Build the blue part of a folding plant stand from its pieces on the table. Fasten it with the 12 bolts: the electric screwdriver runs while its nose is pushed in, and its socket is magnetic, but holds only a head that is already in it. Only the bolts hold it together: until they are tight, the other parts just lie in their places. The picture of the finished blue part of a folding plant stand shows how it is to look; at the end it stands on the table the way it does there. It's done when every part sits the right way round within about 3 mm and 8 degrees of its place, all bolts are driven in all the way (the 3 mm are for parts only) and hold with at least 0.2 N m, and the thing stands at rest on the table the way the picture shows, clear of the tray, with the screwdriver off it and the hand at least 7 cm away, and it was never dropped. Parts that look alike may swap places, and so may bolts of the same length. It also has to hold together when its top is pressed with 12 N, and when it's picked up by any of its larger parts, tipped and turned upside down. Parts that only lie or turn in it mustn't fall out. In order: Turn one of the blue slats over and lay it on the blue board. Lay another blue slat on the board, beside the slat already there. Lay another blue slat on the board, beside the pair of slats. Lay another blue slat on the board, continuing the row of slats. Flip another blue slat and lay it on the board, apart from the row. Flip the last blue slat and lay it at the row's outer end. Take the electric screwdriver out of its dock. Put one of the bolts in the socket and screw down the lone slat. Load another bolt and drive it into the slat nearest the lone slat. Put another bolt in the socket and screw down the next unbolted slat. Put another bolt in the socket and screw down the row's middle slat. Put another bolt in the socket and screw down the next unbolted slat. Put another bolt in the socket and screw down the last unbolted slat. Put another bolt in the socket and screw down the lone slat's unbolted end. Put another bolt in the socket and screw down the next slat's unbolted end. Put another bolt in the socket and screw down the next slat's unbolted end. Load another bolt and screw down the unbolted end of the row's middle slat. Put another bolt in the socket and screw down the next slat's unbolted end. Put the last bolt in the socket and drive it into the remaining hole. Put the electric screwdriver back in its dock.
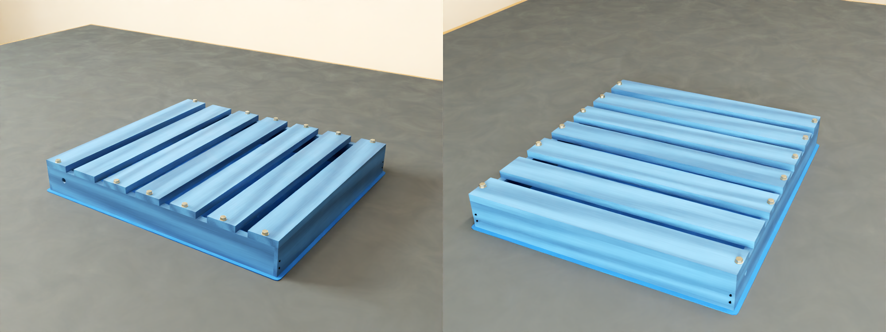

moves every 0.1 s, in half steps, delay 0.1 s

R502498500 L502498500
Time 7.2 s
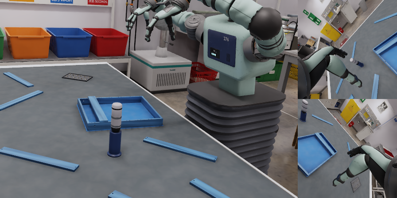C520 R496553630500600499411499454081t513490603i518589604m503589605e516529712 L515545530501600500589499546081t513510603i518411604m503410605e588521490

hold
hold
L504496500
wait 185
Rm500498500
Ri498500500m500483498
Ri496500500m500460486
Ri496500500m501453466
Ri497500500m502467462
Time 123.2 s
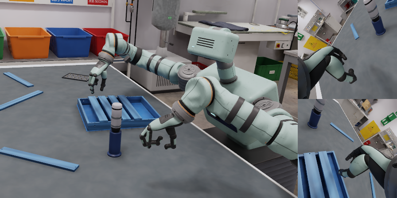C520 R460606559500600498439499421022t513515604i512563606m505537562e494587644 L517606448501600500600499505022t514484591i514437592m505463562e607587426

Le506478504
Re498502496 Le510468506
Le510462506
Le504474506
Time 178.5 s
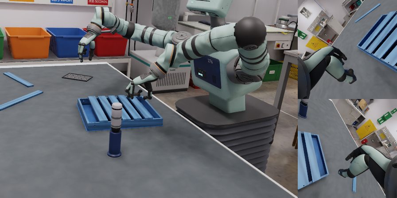C520 R442585596499600498439498421022t513515604i512563606m505537562e481563680 L501600524497600503599503515021t513484591i514438592m505463562e582529482

L501460410498506498500
L501458412496506498500
L501458414496508498500
L501460416496508498500
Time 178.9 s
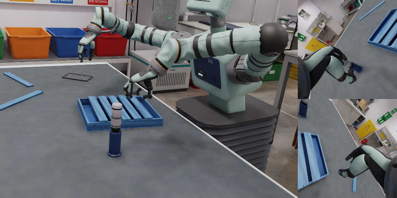C520 R442585596499600498439498421022t513515604i512563606m505537562e481563680 L500591503498600502599501511021t513484591i514438592m505463562e594531478

L501466422498506498500
L500470432498504498500
L500476452498504498500
L502484472
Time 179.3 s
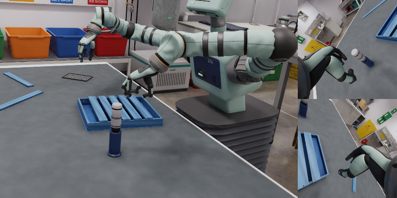C520 R442585596499600498439498421022t513515604i512563606m505537562e481563680 L500585487500600501600500506021t513484591i514438592m505463562e597533476

L502492488
hold
L502496502
hold
hold
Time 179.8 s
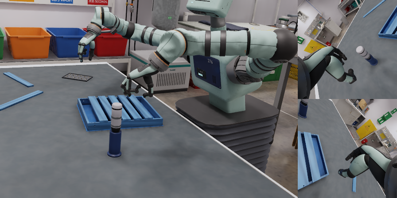C520 R442585596499600498439498421022t513515604i512563606m505537562e481563680 L500584484501600500600499505021t513484591i514438592m505463562e597534476

B500497500
B500490500
B500481500
B500472500
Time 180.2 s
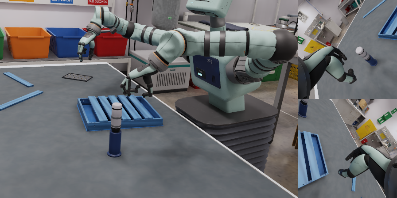C520 R439585600499600499439498420022t513515604i512563606m505537562e479563684 L498584489500600501600500505021t513484591i514438592m505463562e595534480

B500464500
B500456500
B499449500
B499443500
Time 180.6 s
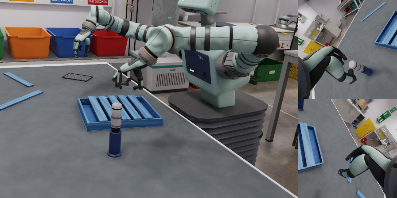C520 R431585617499600499439498421022t513515604i512563606m505537562e471563701 L489584505500600500600500505021t513484591i514438592m505463562e586534497

B500438500
B500435500
B499433500
B499433499
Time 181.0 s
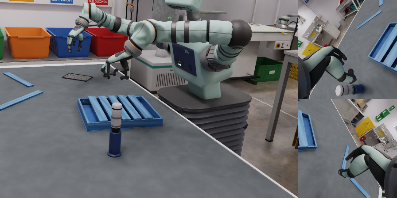C520 R416585646499600498439498421022t513515604i512563606m505537562e457563726 L474584534501600500600499506021t513484591i514438592m505463562e573534523

B500434499
B500436500
B499439500
B499443500
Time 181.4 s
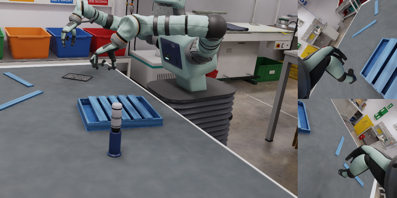C520 R404585668499600498439498421022t513515604i512563606m505537562e444563752 L462584556501600500600499505021t513484591i514438592m505463562e560534548

B500450500
B500457500
B500464500
B500473500
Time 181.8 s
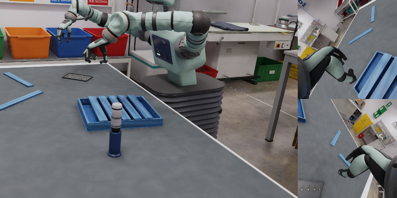C520 R395585686499600498439498421022t513515604i512563606m505537562e435563769 L453584574501600500600499505021t513484591i514438592m505463562e551534566

B500482500
B500491500
hold
hold
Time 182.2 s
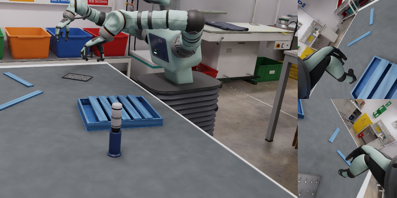C520 R393585690499600498439498421022t513515604i512563606m505537562e433563774 L451584579501600500600499505021t513484591i514438592m505463562e549534570

hold
hold
hold
hold
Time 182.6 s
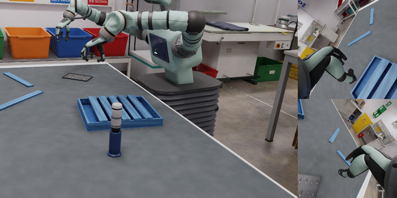C520 R393585690499600498439498421022t513515604i512563606m505537562e433563774 L451584578501600500600499505021t513484591i514438592m505463562e548534570

hold
hold
hold
hold
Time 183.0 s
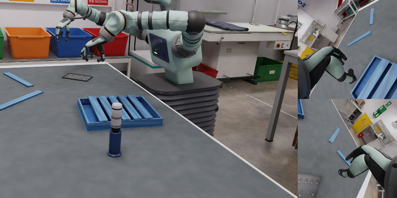C520 R393585690499600498439498421022t513515604i512563606m505537562e433563774 L451584578500600500600499505021t513484591i514438592m505463562e548534570

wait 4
R502498500 L502498502
R500510500 L500510500e490530490
R500530500500500498500e490532496 L498530500500500498500e488566478
R498546498e484548496 L498548498502500498500e486590474
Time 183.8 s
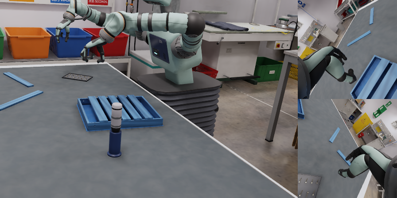C520 R393589690500600498439499421022t513515604i512563606m505537562e432566774 L451587578501600500600499505021t513484591i514438592m505463562e547540568

R496552498e482560498 L498554498e490600474
R500554500e480566498 L500554500e488606474
R504552502500500500500e480566500 L504550500500500500500e488606476
R506546502e480562498 L506546502e486598480
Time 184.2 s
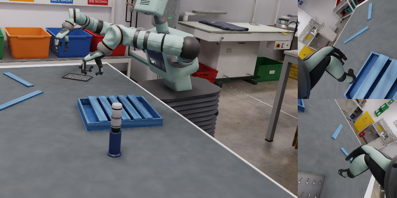C520 R392602689500600499439499421022t513515604i512563606m505537562e429580774 L450601578502600501600498505021t513484591i514438592m505463562e546563562

R504534502e482552498 L504534504e486584484
R504518504e486536500 L504518504500500502500e488564488
R506500504500500502500 L506502504498500502500e492542492
R506490504 L506490504
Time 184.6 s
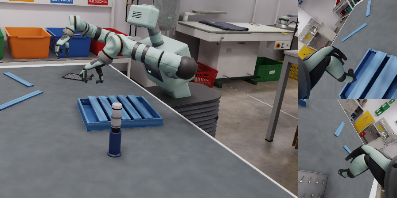C520 R393608690500600499439499421022t513515604i512563606m505537562e427588775 L451607578501600500600499506021t513484591i514438592m505463562e545578559

hold
hold
R502502500
hold
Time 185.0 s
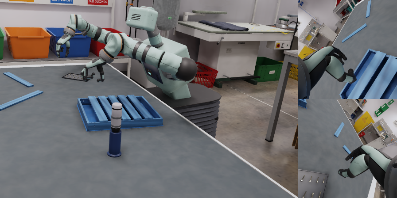C520 R393607690499600499439498421022t513515604i512563606m505537562e427588775 L452605578501600500600499506021t513484591i514438592m505463562e545577559

Li500499500
Lt501503505i499495506
Lt501511512i498486512
Lt500520512i499478511
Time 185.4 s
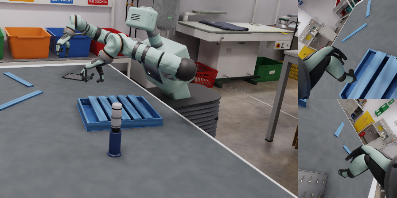C520 R393607690499600499439499421022t513515604i512563606m505537562e427588775 L451606578501600500600499506028t514488596i512431599m505463562e545577559

L502498500t501521508i501483506
Lt499516502
Li501496499
hold
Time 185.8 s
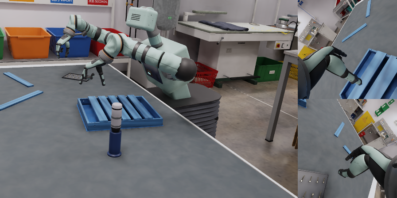C520 R393607690499600499439499421022t513515604i512563606m505537562e427588775 L451606578501600500600499506059t514509604i513413605m505463562e545577559

hold
Ri500501500
Rt500496501i500505500
Rt500488502i500513501
Rt500480500i500520499
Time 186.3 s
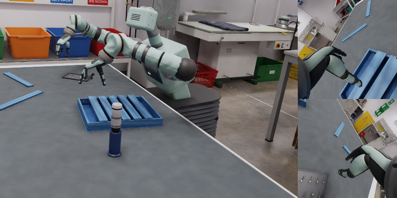C520 R393607690499600499439499421026t513513605i512566606m505537562e427588775 L451606578501600500600499506061t513510603i513411604m505463562e545577559

Rt500479498i500520497
hold
hold
Rt500497499
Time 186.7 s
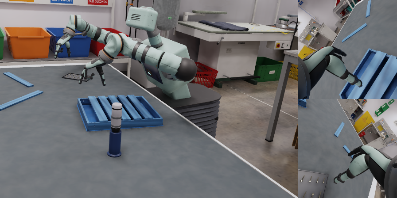C520 R393607690499600499439499421058t512492604i512588604m505537562e427588775 L451606578501600500600499506061t513510603i513411604m505463562e545577559

hold
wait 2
R500498500
R494502498
R484506492t500507501i500494501
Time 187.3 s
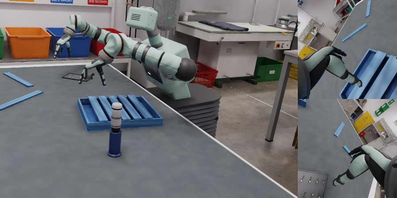C520 R392608690499600499439499421060t512490603i512589603m505537562e426588775 L451606578501600500600499506061t513510603i513411604m505463562e545577559

R470512484500502500500t500511498i500487495
R454520476500504500500t500514493i500482488
R442526470t500513487i500487488
R434530464498504502500t500510489i500497494
